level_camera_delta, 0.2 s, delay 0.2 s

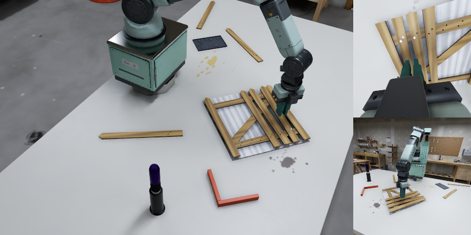R 389 889 887, 0 100 1, -97 0 -23, 11. Camera 958, 0 72 69, 100 0 0

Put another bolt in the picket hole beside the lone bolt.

R490497601500509500500
